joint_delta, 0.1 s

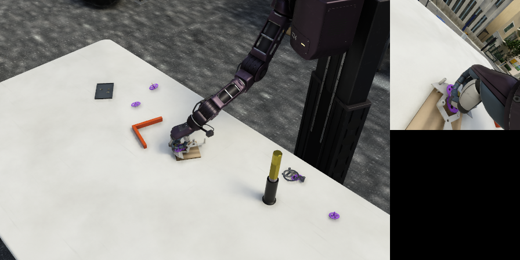R joints 24 -5 -29 59 -26 -49 49, 568 -4 29, 14 -2 -99, 98 -11 14, 0, tips 14 34 90, 16 45 91, 6 38 52, -8 36 47, -18 35 43. Torso joints 769. Base. Camera 891 1119 1164, -25 -71 -66, -95 33 1

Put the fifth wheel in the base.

R500500500500501500500500t501505497i501495498m500500500r500500500l500500500
